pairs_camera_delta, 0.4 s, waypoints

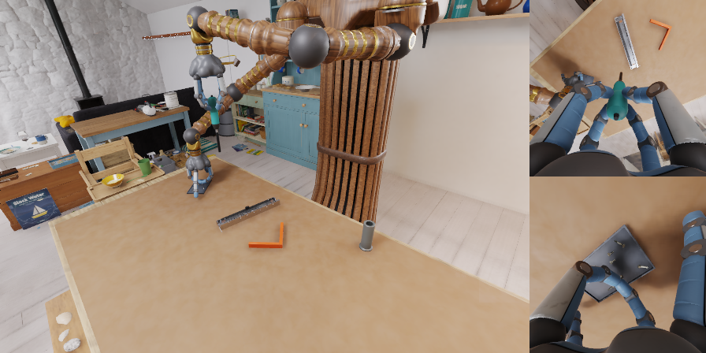R -350 39 1454, 8 87 49, 100 -6 -6, 0, tips 0 -7 162, 134 0 167, 0 7 162, -134 0 167. L -200 -278 1003, 7 87 49, 82 23 -52, 29, tips 0 24 178, 24 0 179, 0 -24 178, -25 0 177. Base. Camera 737, -7 -87 -49

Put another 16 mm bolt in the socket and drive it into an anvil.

R: position x=-2 y=-16 z=-9 thumb thumb_x=+0 thumb_y=+1 thumb_z=+0 index index_x=+4 index_y=+0 index_z=-3 middle middle_x=+0 middle_y=-2 middle_z=-1 ring ring_x=-4 ring_y=+0 ring_z=-3 | L: position x=+0 y=-1 z=+0 grip=-15 thumb thumb_x=+1 thumb_y=-31 thumb_z=-21 index index_x=-39 index_y=-1 index_z=-28 middle middle_x=-1 middle_y=+45 middle_z=-34 ring ring_x=+42 ring_y=-2 ring_z=-32 | base forward=+0 left=+0 turn_left=+0.0
